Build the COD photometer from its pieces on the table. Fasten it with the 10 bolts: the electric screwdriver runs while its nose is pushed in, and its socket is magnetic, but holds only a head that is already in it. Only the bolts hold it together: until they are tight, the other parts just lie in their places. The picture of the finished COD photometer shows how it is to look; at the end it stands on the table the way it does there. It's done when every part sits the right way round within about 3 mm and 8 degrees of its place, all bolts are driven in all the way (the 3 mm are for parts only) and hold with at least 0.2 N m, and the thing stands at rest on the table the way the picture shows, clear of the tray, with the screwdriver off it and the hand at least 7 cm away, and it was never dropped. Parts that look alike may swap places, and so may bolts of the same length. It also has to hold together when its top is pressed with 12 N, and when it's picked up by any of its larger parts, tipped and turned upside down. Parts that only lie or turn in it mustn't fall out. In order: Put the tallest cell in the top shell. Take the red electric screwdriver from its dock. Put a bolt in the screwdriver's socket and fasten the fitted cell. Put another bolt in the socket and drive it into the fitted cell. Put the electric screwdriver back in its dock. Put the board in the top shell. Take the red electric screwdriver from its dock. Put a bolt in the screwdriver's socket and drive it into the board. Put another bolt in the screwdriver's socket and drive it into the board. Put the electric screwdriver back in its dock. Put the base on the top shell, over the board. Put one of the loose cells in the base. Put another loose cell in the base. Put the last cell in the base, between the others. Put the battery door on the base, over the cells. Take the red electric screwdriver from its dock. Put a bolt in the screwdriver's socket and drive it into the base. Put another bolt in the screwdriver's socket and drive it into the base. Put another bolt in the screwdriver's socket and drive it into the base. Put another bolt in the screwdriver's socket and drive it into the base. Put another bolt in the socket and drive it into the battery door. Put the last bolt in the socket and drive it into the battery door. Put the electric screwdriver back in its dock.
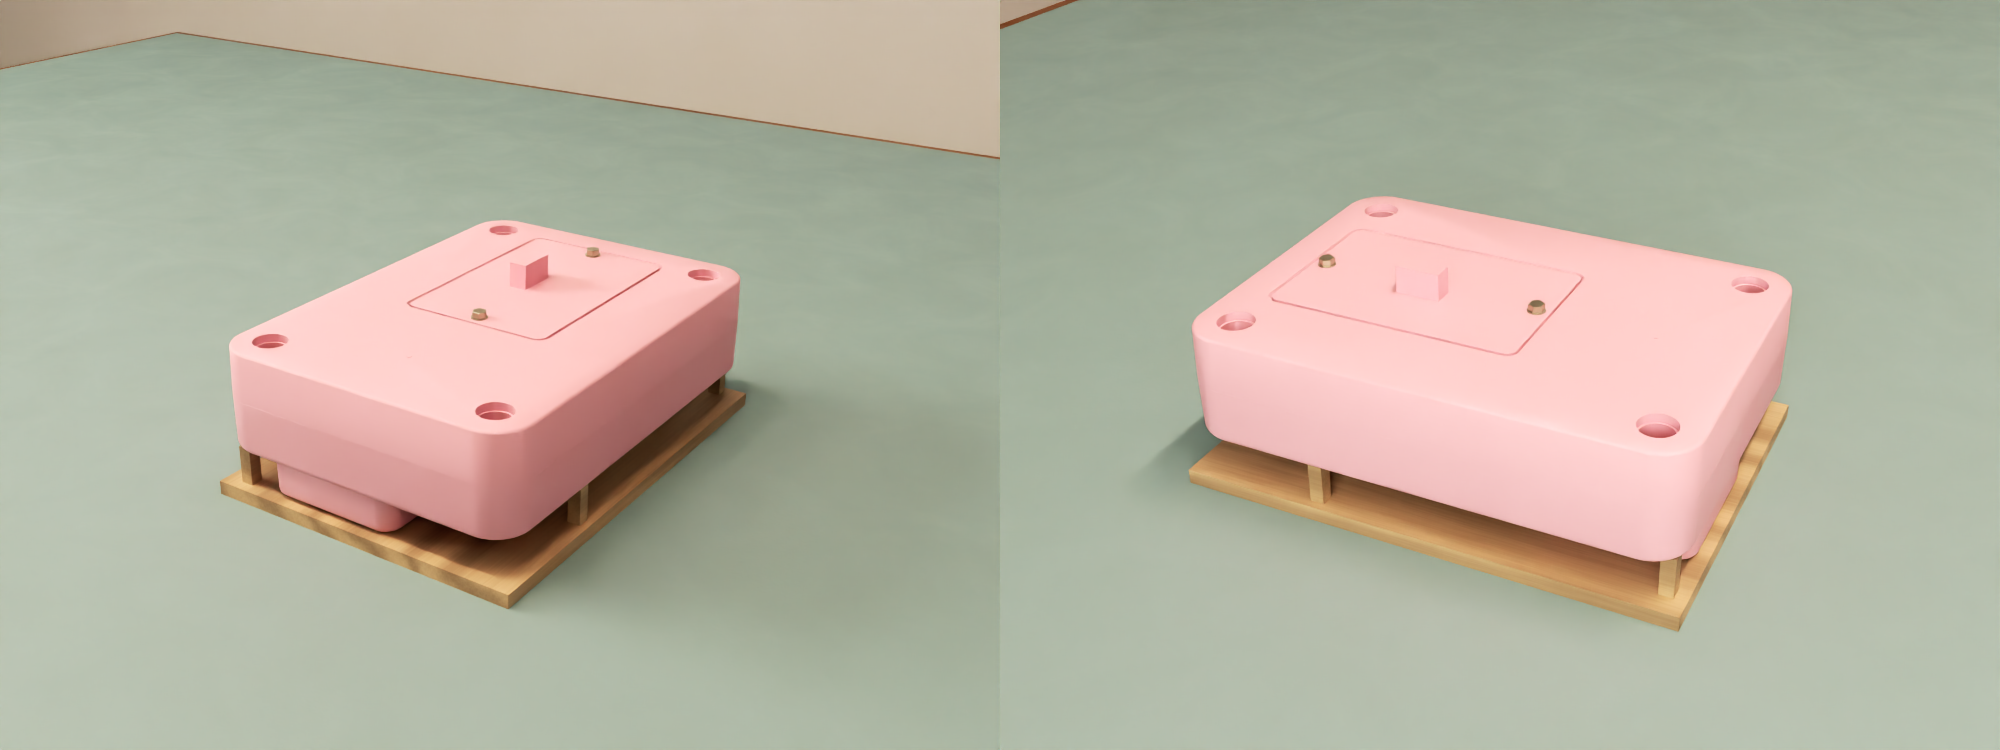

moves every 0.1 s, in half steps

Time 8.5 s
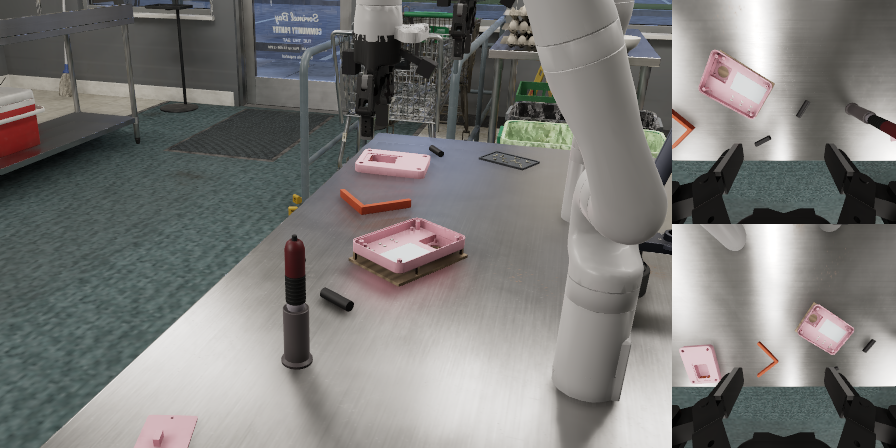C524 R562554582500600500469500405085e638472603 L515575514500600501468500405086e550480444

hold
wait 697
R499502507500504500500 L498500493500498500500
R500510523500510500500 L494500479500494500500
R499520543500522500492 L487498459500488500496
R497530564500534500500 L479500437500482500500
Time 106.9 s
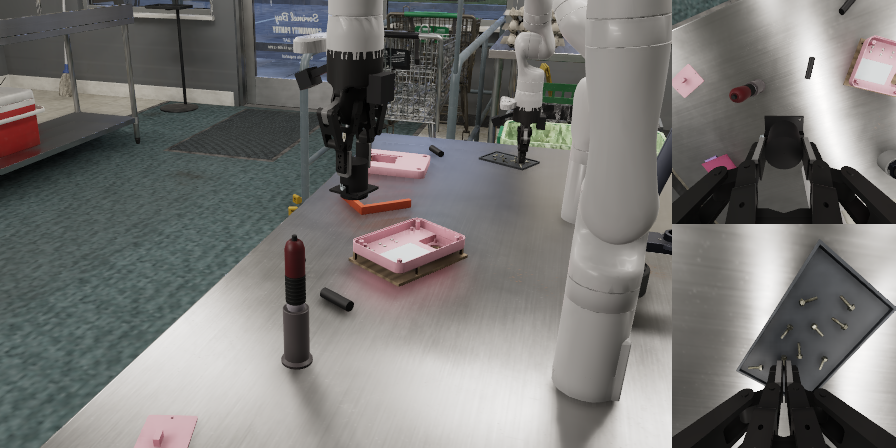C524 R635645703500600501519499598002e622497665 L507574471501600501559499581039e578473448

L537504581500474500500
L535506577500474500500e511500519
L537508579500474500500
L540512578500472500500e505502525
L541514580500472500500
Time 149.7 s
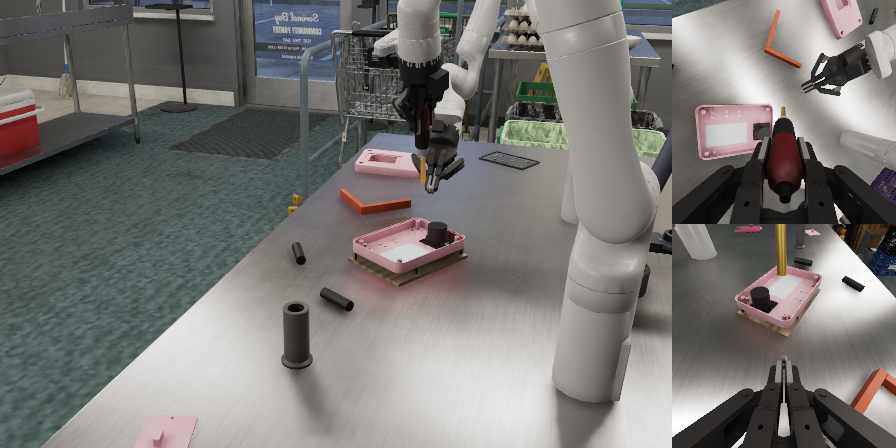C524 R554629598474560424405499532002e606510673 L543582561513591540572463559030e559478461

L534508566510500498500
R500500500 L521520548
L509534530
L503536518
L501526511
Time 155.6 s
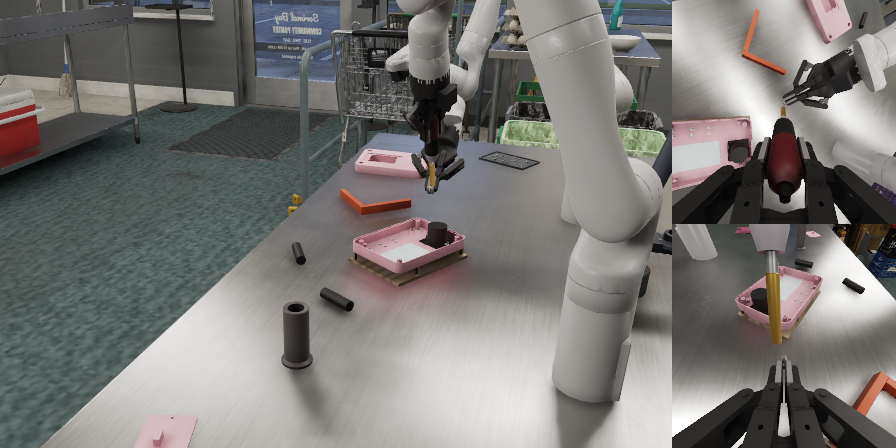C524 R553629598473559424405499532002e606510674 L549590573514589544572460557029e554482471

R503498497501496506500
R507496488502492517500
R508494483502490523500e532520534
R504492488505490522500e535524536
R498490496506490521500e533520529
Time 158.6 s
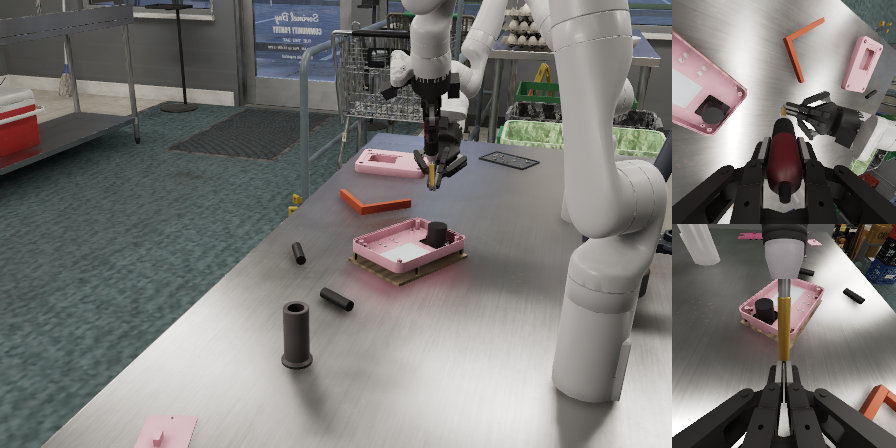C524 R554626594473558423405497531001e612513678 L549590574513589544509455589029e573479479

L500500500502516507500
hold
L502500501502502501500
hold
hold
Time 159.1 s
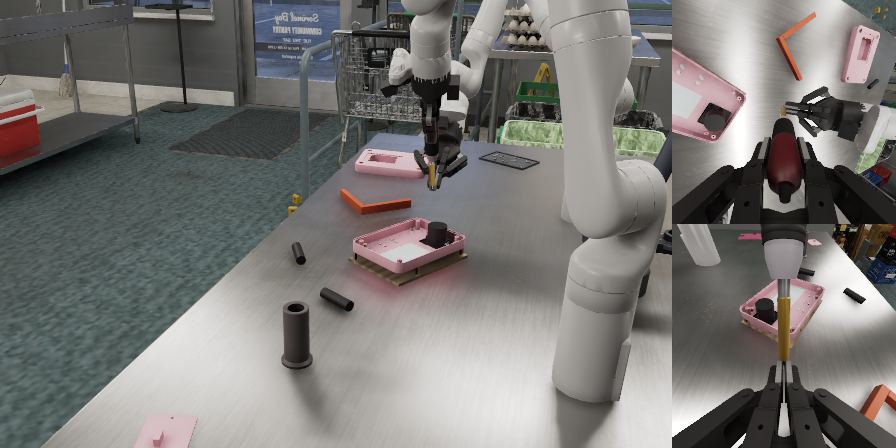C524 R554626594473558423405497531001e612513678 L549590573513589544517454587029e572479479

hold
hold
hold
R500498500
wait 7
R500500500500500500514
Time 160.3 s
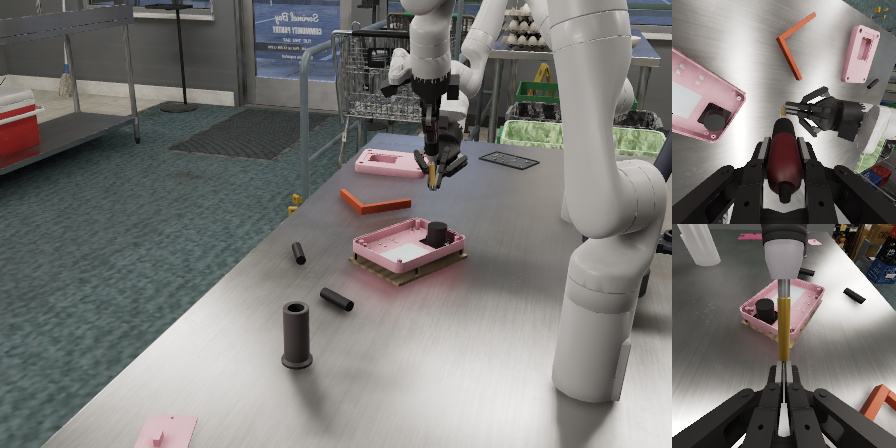C524 R554626594473558423405497531001e612513678 L549590574513589544517454587029e572480479

R500500500500500500504
hold
hold
hold
hold
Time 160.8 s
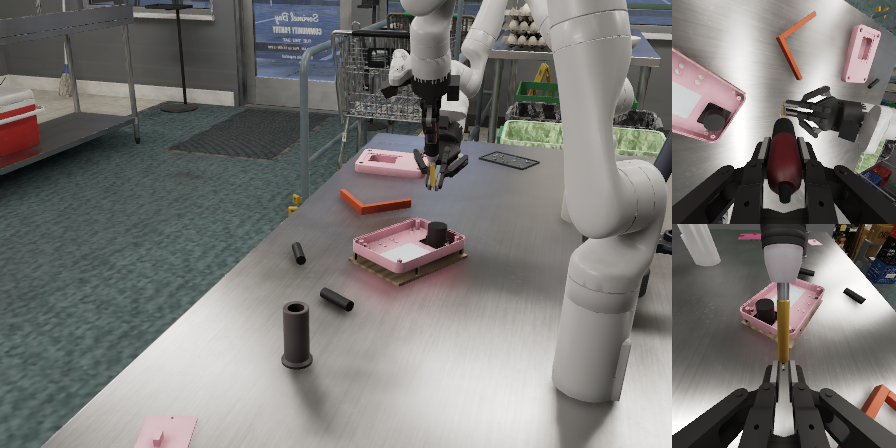C524 R554626594473558423405497531010e612513678 L549590574513589544517454587029e572480479

hold
hold
hold
hold
hold
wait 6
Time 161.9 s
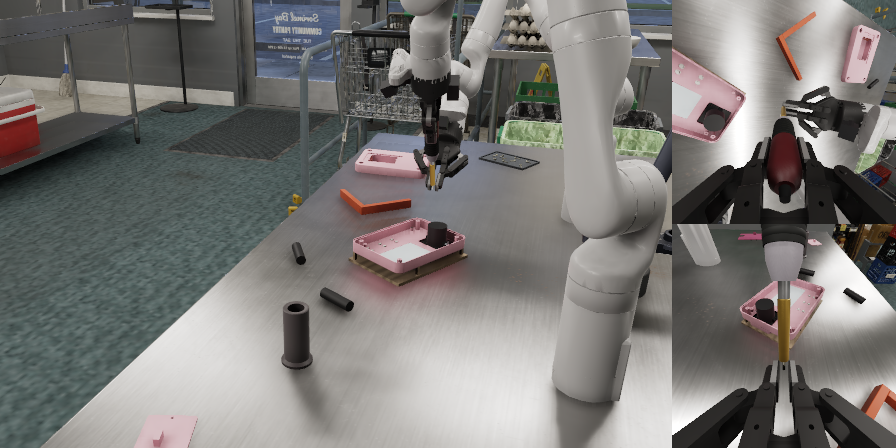C524 R554626594473558423405497531010e612513678 L549590574513589544517454587029e572480479

hold
hold
hold
hold
hold
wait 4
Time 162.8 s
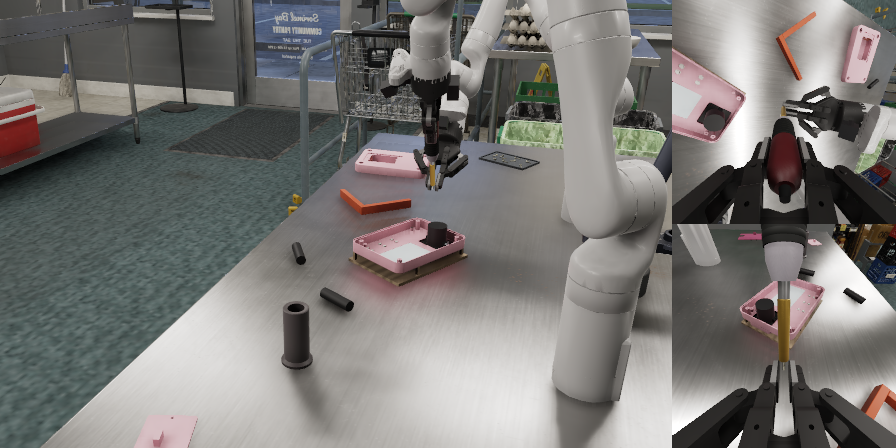C524 R554626594473558423405497531010e612513678 L549590574513589544517454587029e572480479

hold
hold
hold
hold
hold
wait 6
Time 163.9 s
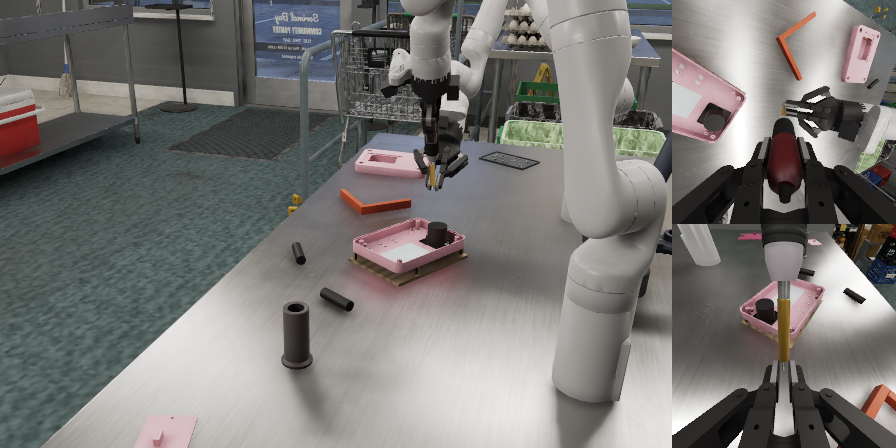C524 R554626594473558423405497531010e612513678 L549590574513589544517454587029e572480479

hold
hold
hold
hold
hold
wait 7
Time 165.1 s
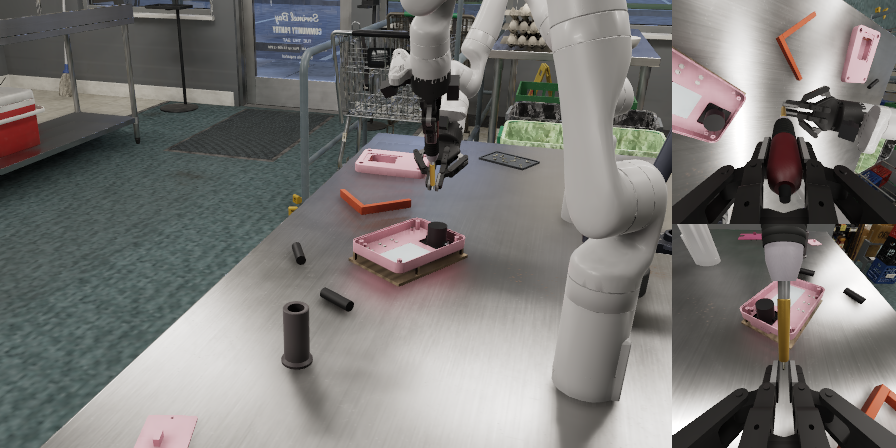C524 R554626594473558423405497531010e612513678 L549590574513589544517454587029e572480479

hold
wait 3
R500498503 L500494497
R504490514 L496482492
R509480528 L494474485499500502500
R511472537 L493478477490500502500
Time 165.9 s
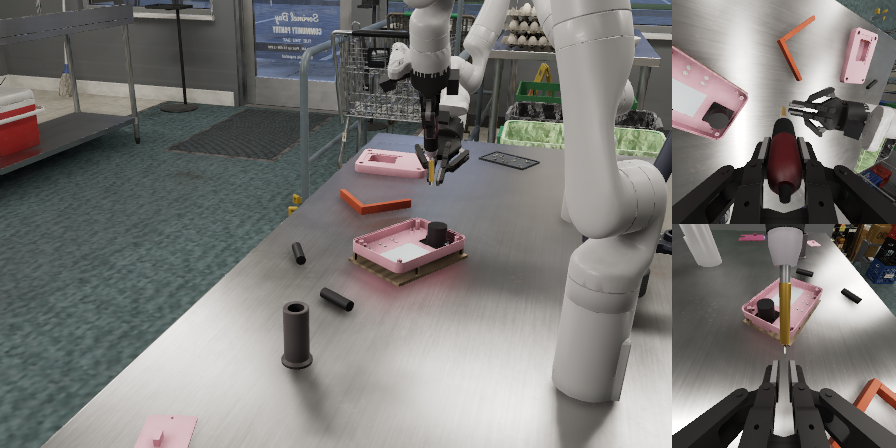C524 R555624597472558423405497532010e615510677 L548587572513589544517454587029e573479477

R513472538 L495490465479500506500
R510478532 L492498452466500511500e528504523
R508486519 L490506443457500514500
R504494508 L488512439453500514500
R500498503 L488514444457500514500
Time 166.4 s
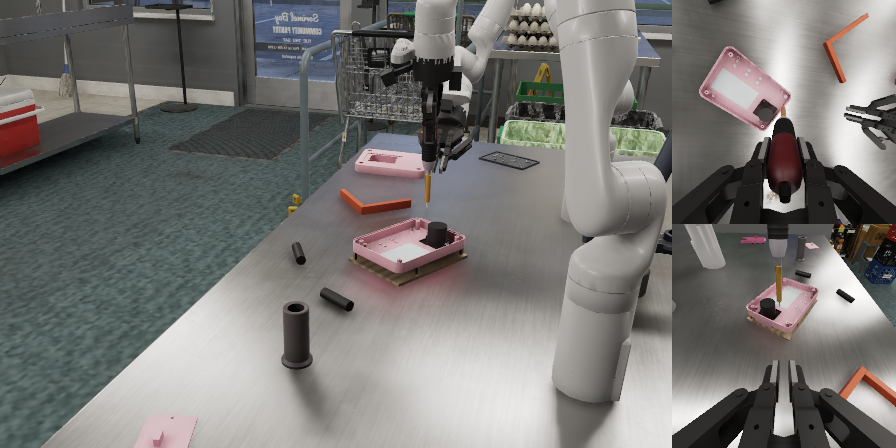C524 R557619604472558423405497532010e621505674 L546587559504599516520484597029e578480482

L492522462471500510500
L498532483485500506500
L498542493493500502500
L501542498
L501536498
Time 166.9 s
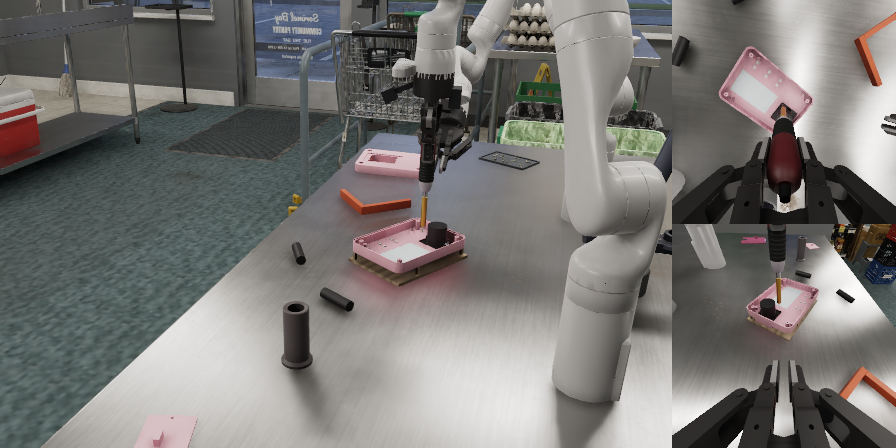C524 R557618604473558423405497531010e620505674 L545597554499600501520499598029e578483490

L500524500
L500512500
hold
hold
hold
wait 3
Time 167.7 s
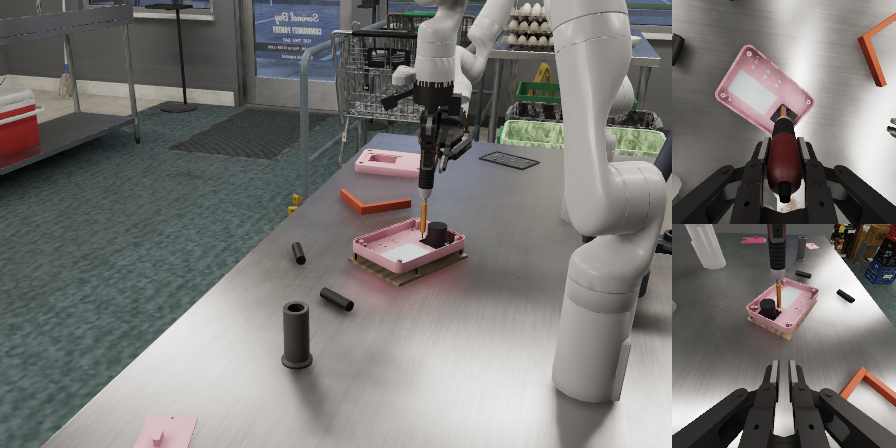C524 R557618604473558423405497531010e620505674 L545599554499600502520499598029e578483491

hold
hold
hold
hold
hold
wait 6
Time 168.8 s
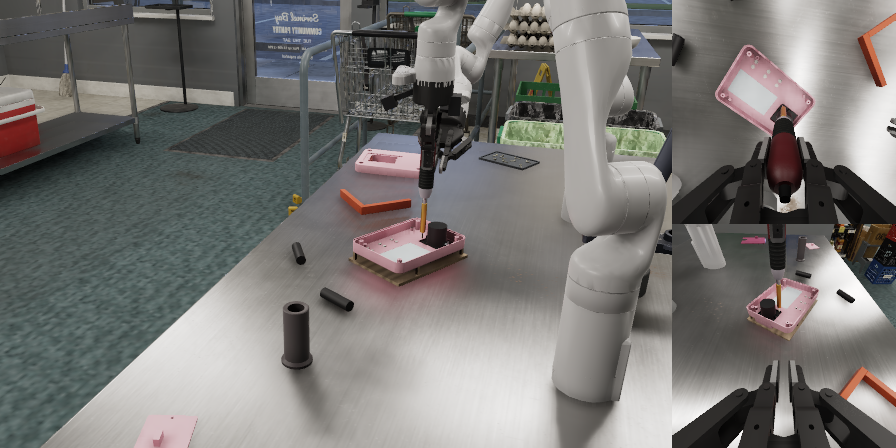C524 R557618604473558423405497531010e620505674 L545599554499600502520499598029e578483491

hold
hold
hold
hold
hold
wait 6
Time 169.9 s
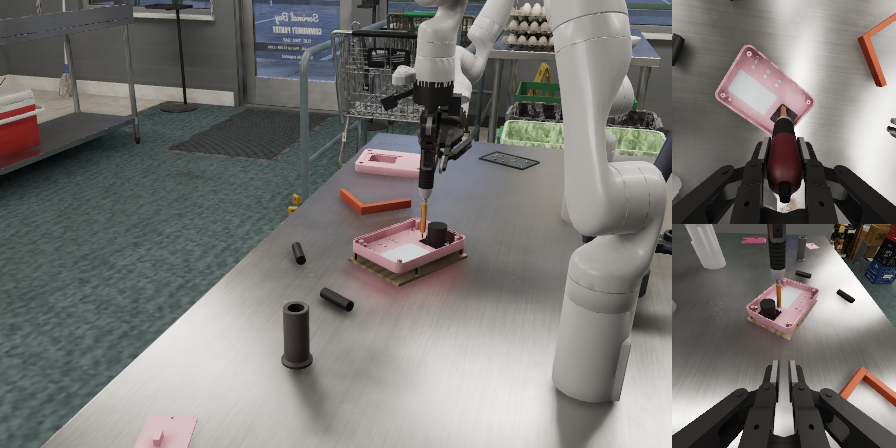C524 R557618604473558423405497531010e620505674 L545599554499600502520499598029e578483491

hold
hold
hold
hold
hold
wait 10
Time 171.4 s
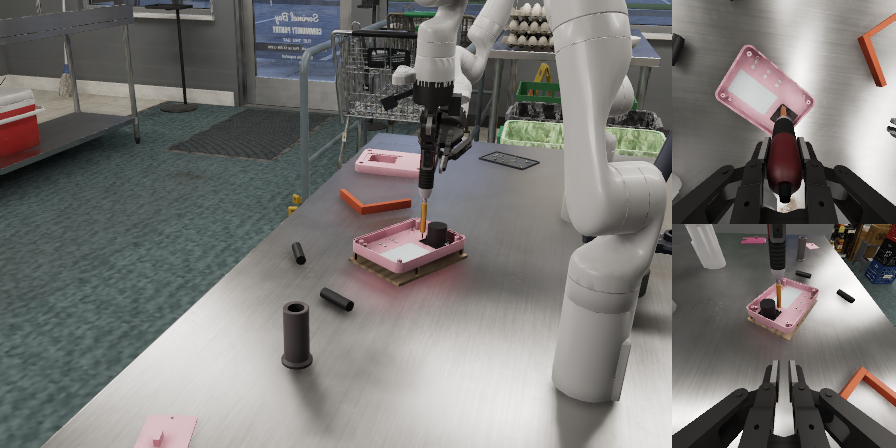C524 R557618604473558423405497531010e620505674 L545599554499600502520499598029e578483491

hold
hold
hold
hold
hold
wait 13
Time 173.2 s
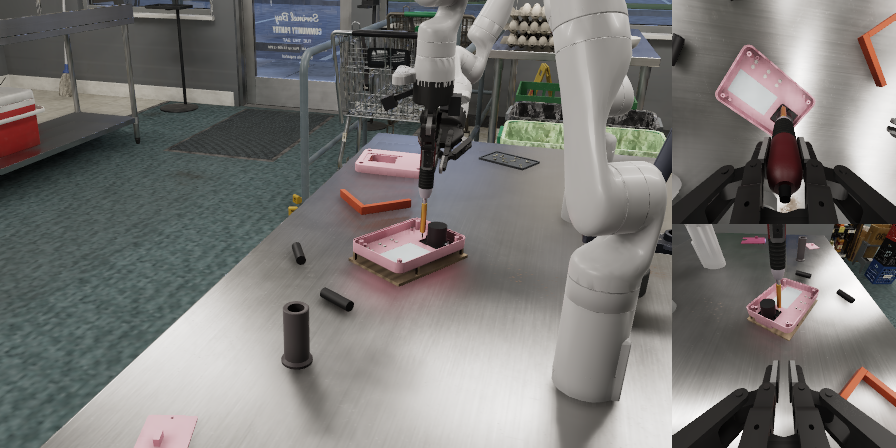C524 R557618604473558423405497531010e620505674 L545599554499600502520499598029e578483491

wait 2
L500502500
L500506500498500499500
L502508501
L500506500
L500502500
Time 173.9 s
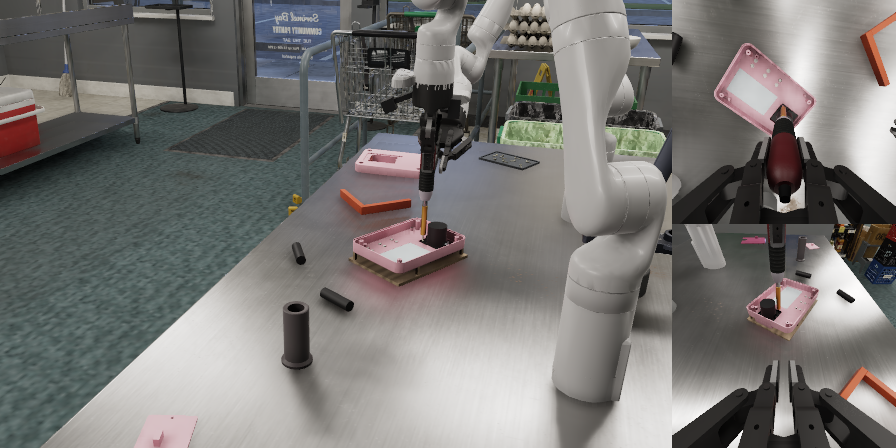C524 R557618604473558423405497531010e620505674 L545601554500600501520499598029e578484492

hold
hold
hold
hold
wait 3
L500500500
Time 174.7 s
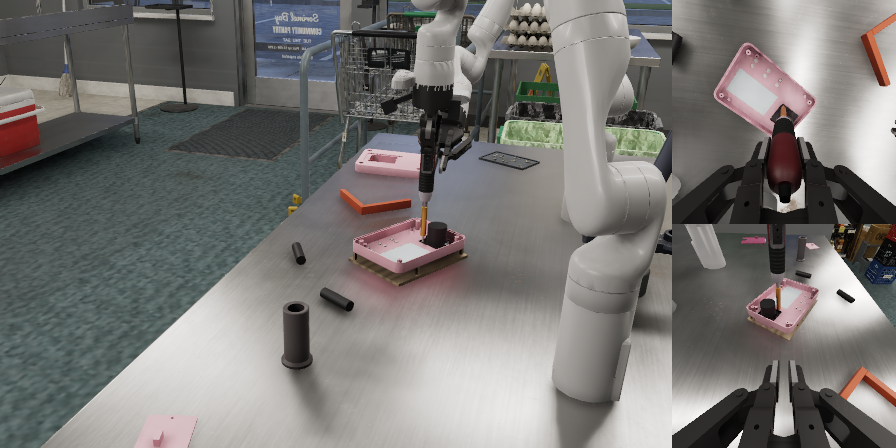C524 R557618604473558423405497531010e620505674 L545601554500600501520499598029e578484492

hold
L500502500
L500502500
L500504500
hold
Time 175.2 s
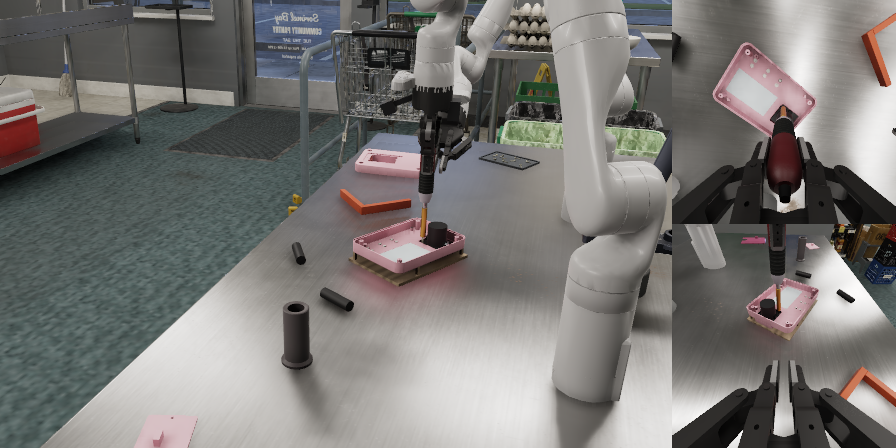C524 R557618604473558423405497531010e620505674 L545602554500600501520499598029e577484492

L500502500
L501502498
L501502498
L500502500
hold
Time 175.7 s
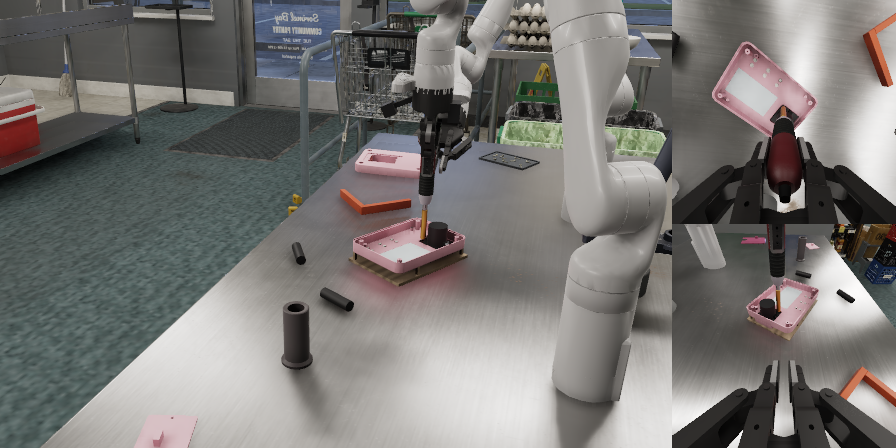C524 R557618604473558423405497531010e620505674 L545603554500600501520499598029e577484493

hold
hold
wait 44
R497500500500498500500
R483502496500492500500 L500502500
R462504493503486500503 L500504500
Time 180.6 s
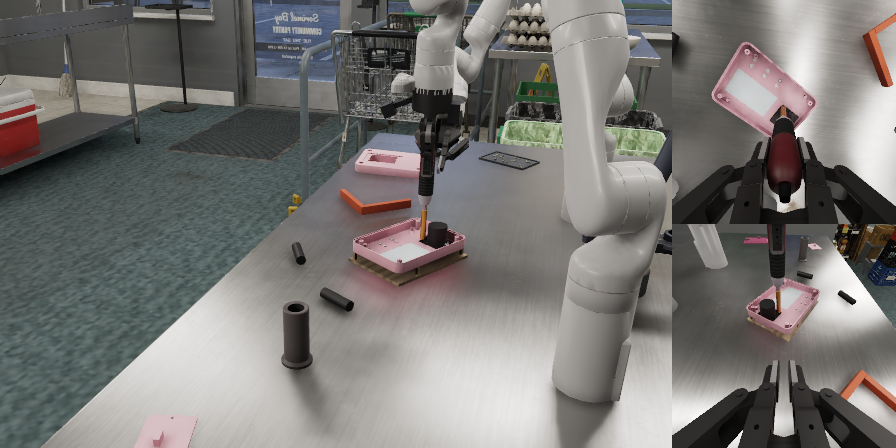C524 R556619603474558422404497529010e618506674 L545603554500600501520499598029e577485493

R439508487506476499503 L500504500
R421510480507468498503 L500504500
R412512472507462498495
R408514467507460498500 L500504500
R416514461504458498500 L500506500
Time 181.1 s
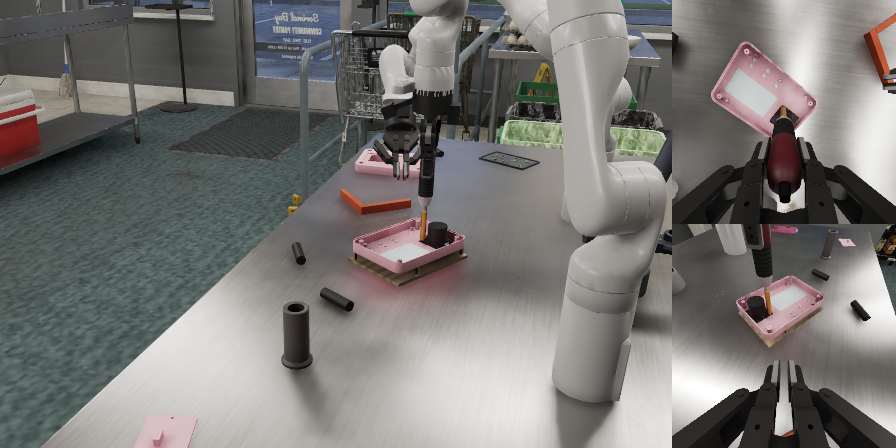C524 R534621597500562422400497497008e592513666 L545604554500600501520499598029e577485493

R424514454503456497500
R437514444503454497500 L500508500
R450514429500452497500 L500510500
R464516417497452497500 L500512500
R483516407495450496500 L501512498
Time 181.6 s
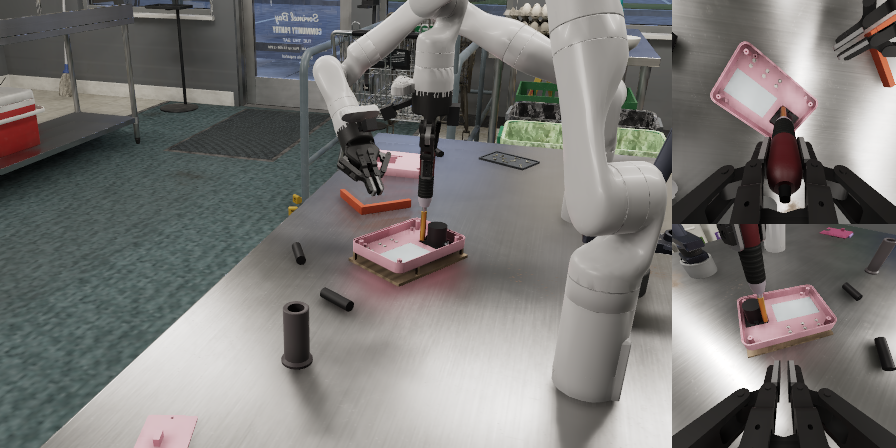C524 R521624582531562428408499461008e562532650 L545604555500600501520499598029e577485494

R499514396494452495500 L501512498
R513514392492454494500 L500512497
R522514397491458495500
R525512399489460494500
R528518412491468495500
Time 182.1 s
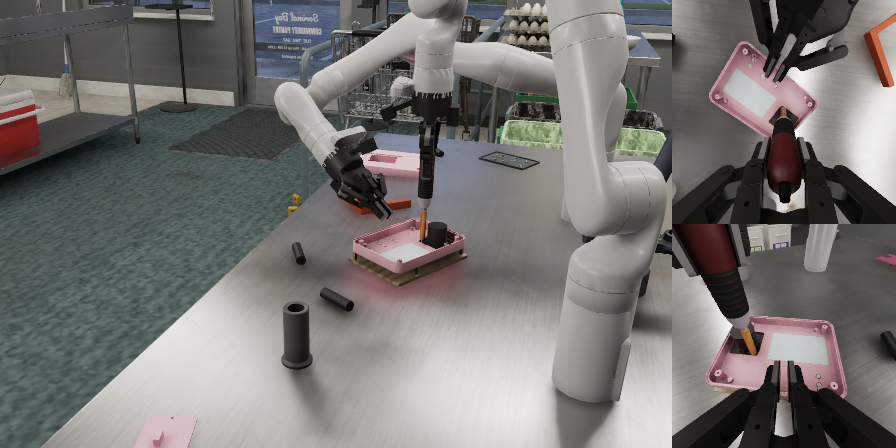C524 R525628553562554444433499425008e544550624 L545604555500600501520499598029e577485493

R532534435494482495500
R530542460497492497500
R527542476 L500512497
R522532482
R509522492
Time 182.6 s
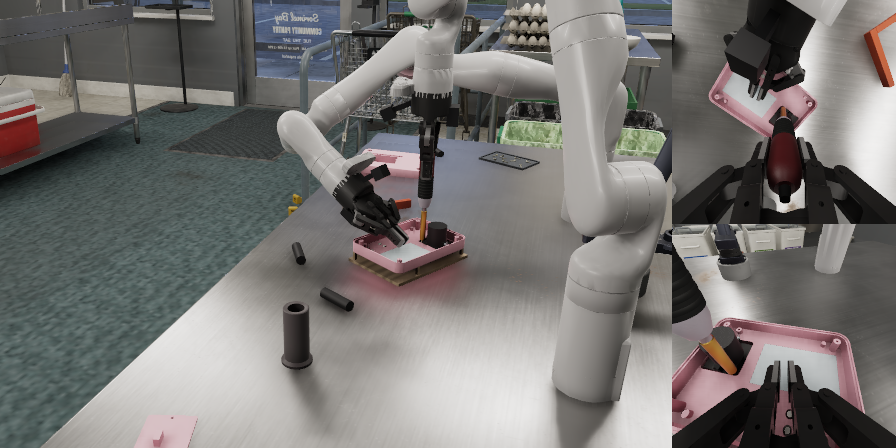C524 R532637544567552447438499421008e541557616 L545605555500600501520499598029e577485493

R501514498 L501512496
R500512500
R500510500
L501514498
hold
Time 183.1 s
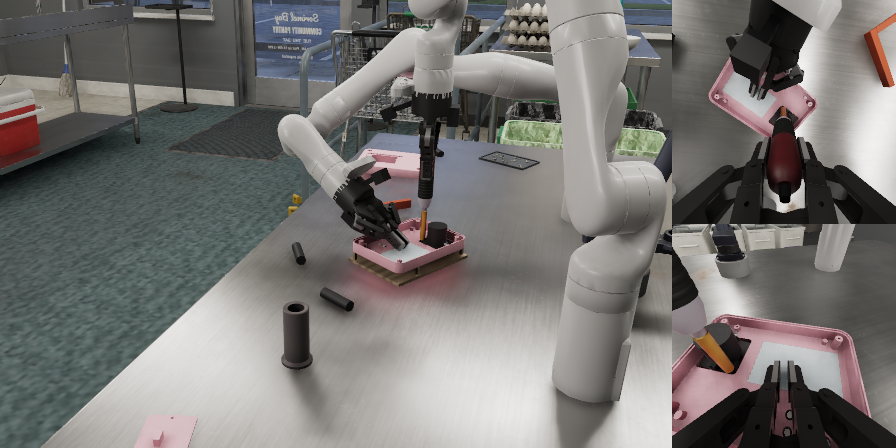C524 R532639544566552446438498422008e541559616 L545605555500600501520499598029e577485493

hold
L501514496
hold
hold
hold
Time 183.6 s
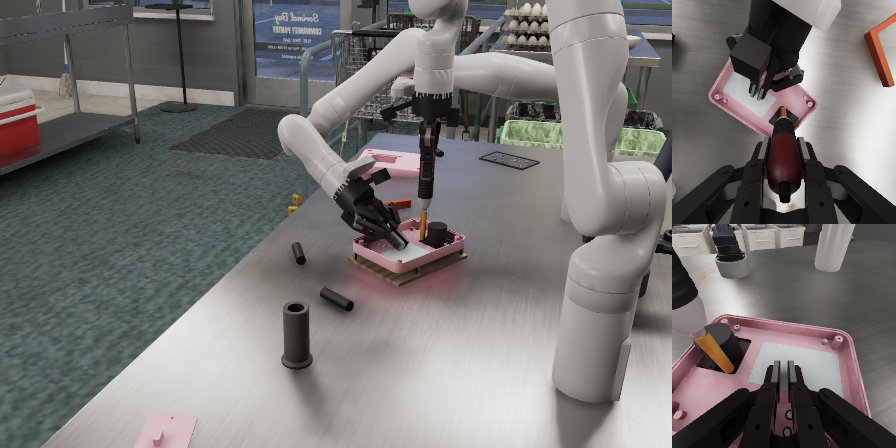C524 R532639544566552446438498422008e541559616 L545605555500600501520499598029e577485493

hold
L500516497
hold
hold
L501516496
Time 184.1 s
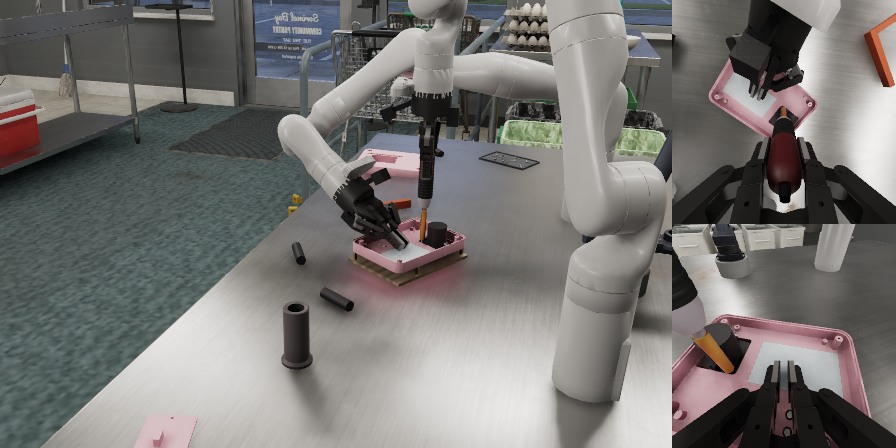C524 R532639544566552446438498422008e541559616 L545605555500600501520499598029e577485494

hold
hold
L501518496
hold
hold
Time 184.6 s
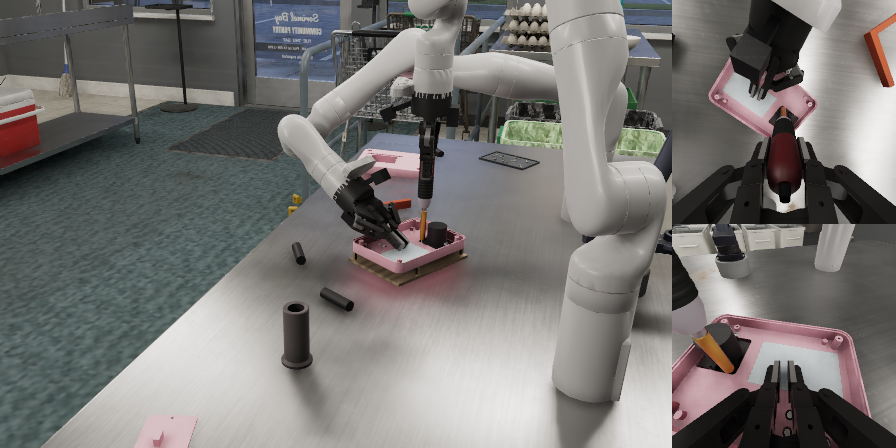C524 R532639544566552446438498422008e541559616 L545605555500600502520498598029e577485493

hold
hold
hold
L501520496
hold
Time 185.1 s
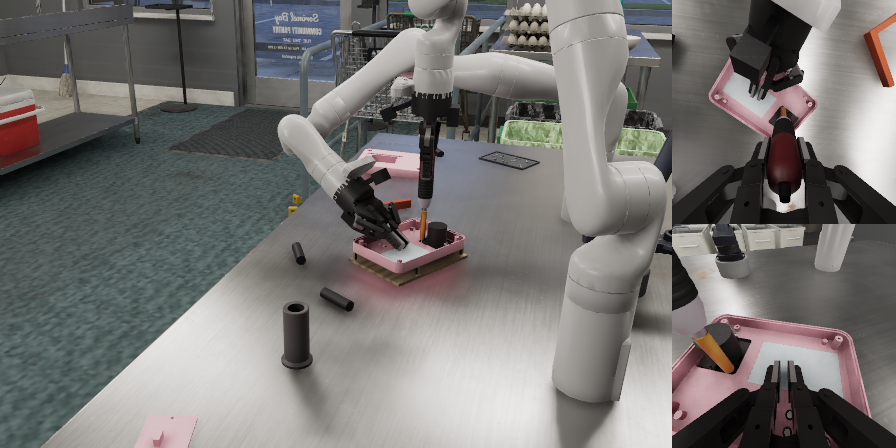C524 R532639544566552446438498422008e541559616 L545605555500600501520499598029e577485493

hold
hold
hold
L501522496
hold
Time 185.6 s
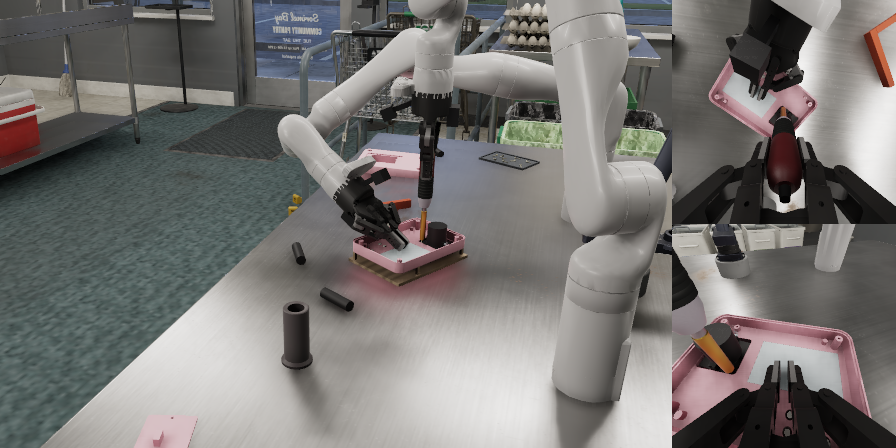C524 R532639544566552446438498422008e541559616 L545605555500600501520499598029e577485493

hold
hold
hold
hold
hold
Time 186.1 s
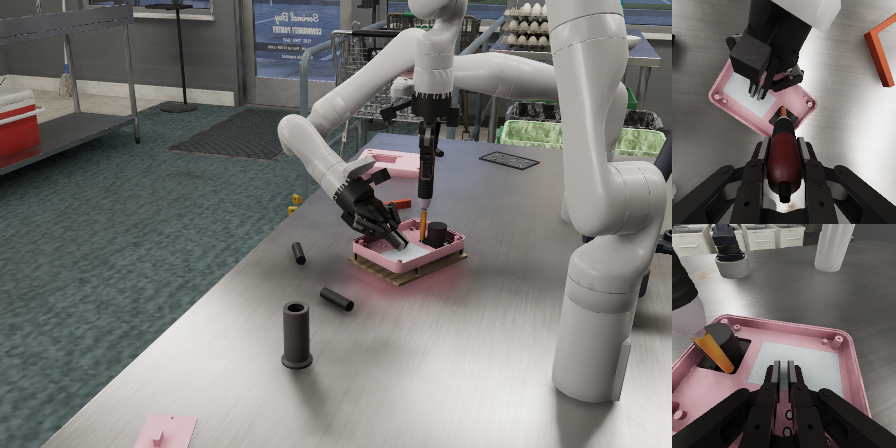C524 R532639544566552446438498422008e541559616 L545605555500600501520499598029e577485494

hold
hold
hold
hold
hold
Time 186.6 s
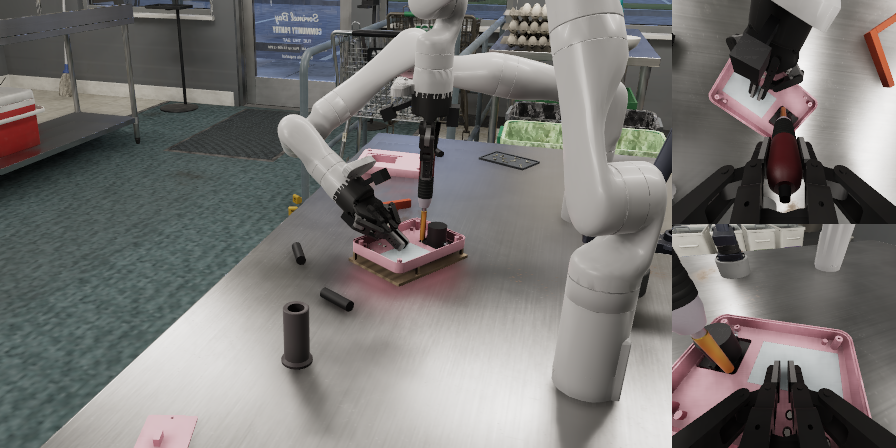C524 R532639544566552446438498422008e541559616 L545605555500600501520499598029e577485493

L503520497
L501518496
L501514496
L501510496
L501506496
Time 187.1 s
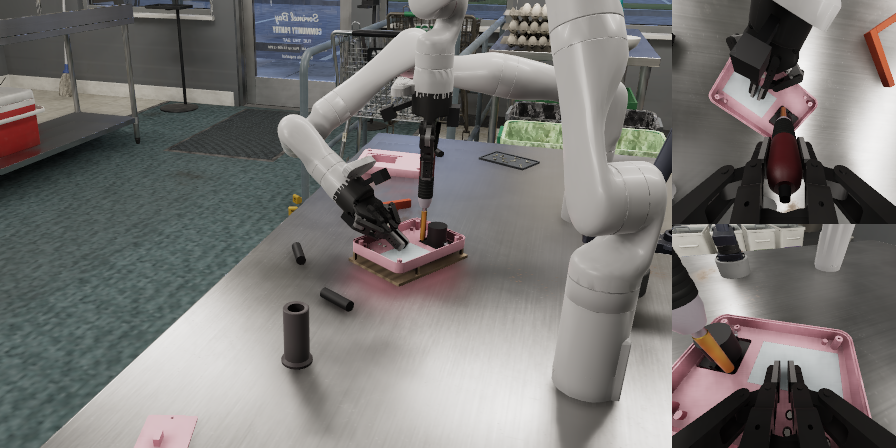C524 R532639544566552446438498422008e541559616 L545605555500600502520499598029e577485493

L500502497
L500502497
L500502497
L500500497
hold
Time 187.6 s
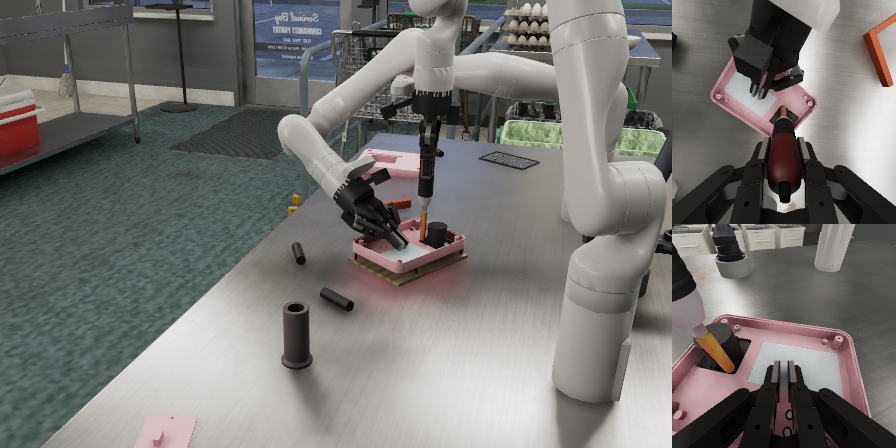C524 R532639544567552446438498422008e541559616 L545604554500600501520499598029e577485493

hold
hold
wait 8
L500500500
L500498500
L500496500500500500500
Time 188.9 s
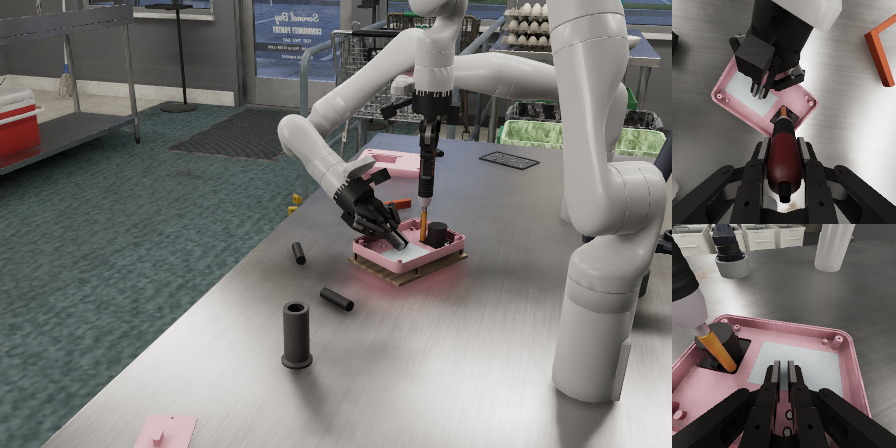C524 R532639544567552446438498422008e541559616 L545604554500600501520499598029e577485493

L500492503
L500490503
L499488502
L500490500
L499488502
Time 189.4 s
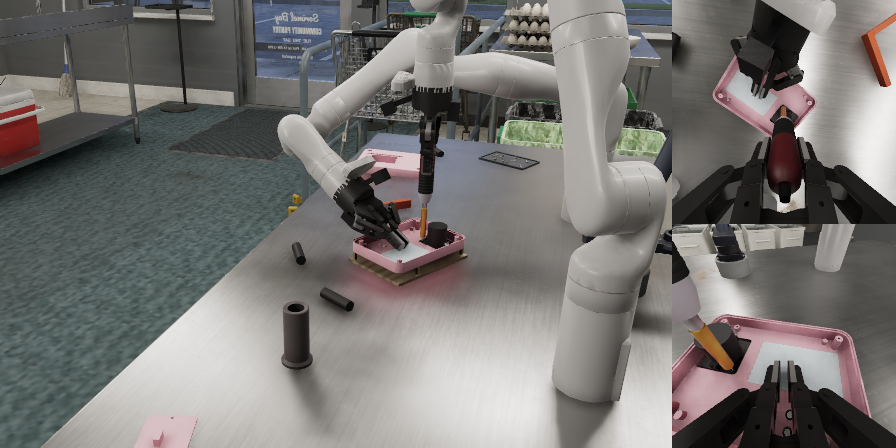C524 R532639544567552446438498422008e541559616 L545602554500600501520499598029e577484492

L500488500
L500486500
L500484500
L499482502
hold
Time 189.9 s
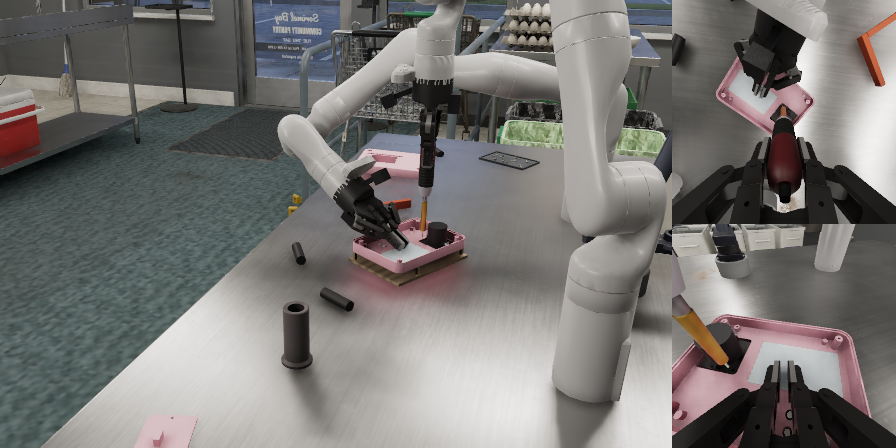C524 R532639544567552446438498422008e541559616 L545598554500600501520499598029e578484491

hold
hold
hold
hold
hold
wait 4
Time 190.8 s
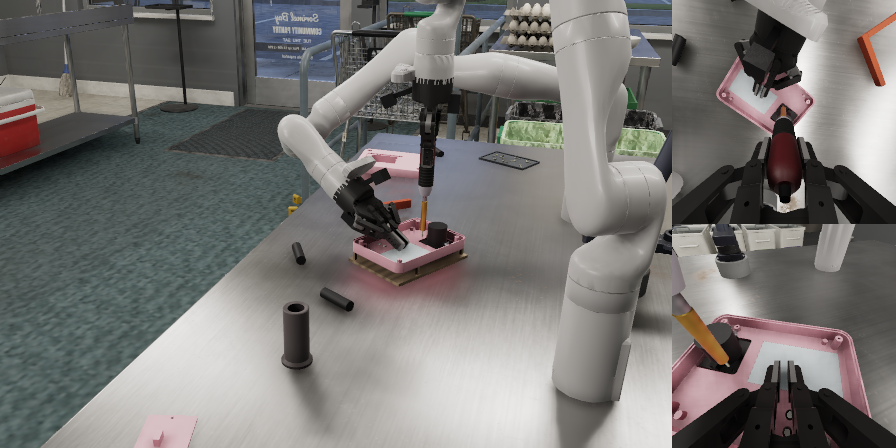C524 R532639544567552446438498422008e541559616 L545598554500600501520499598029e578484491

hold
hold
hold
hold
hold
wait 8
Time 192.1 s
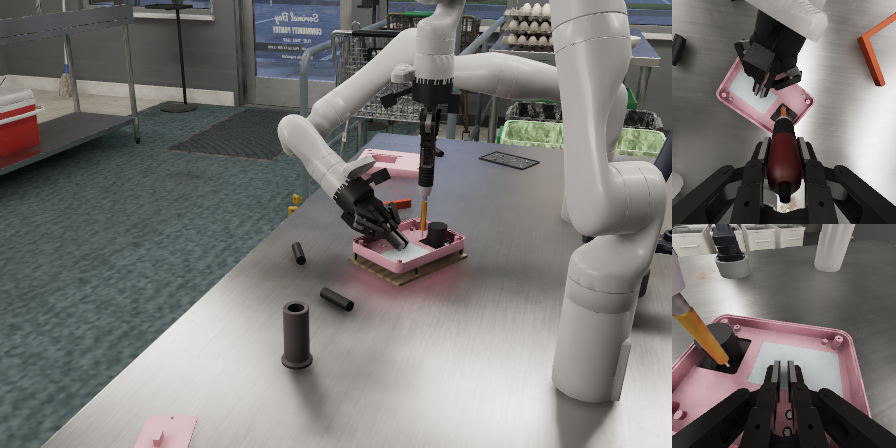C524 R532639544566552446438498422008e541559616 L545598554500600501520499598029e578484491

hold
hold
hold
hold
hold
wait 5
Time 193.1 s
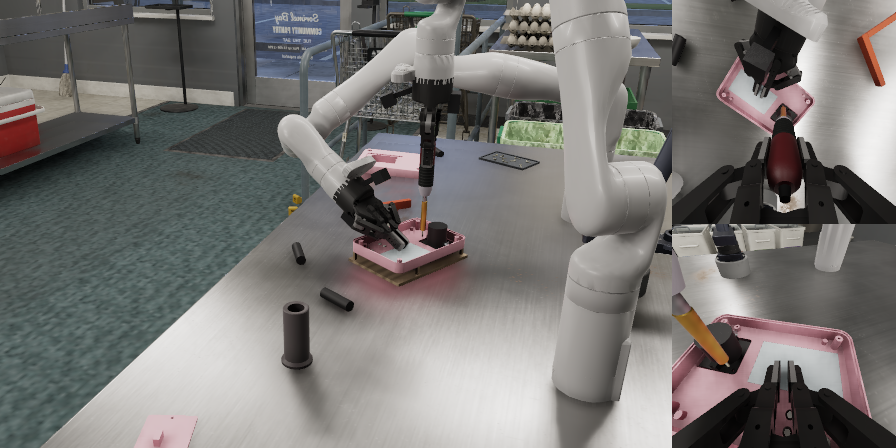C524 R532639544566552446438498422008e541559616 L545598554500600501520499598029e578484491

hold
hold
hold
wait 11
L500504500
L503510500
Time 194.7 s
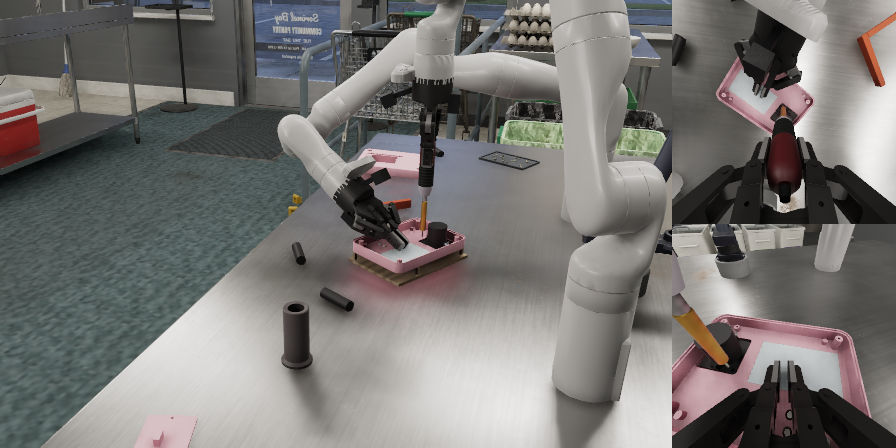C524 R532639544566552446438498422008e541559616 L545598554500600501520499598029e578484491

L503514500
L502510501
hold
L500500500
hold
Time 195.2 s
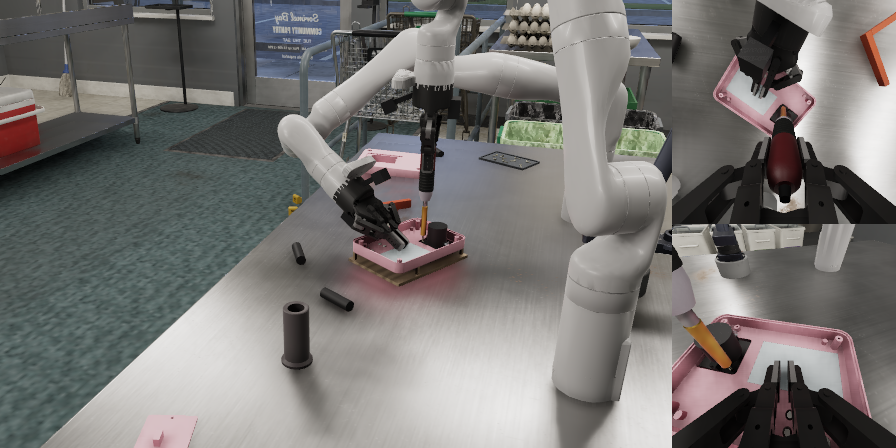C524 R532639544566552446438498422008e541559616 L545601554500600501520499598029e577484492

hold
hold
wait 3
L498500499
L498502499
L498504499
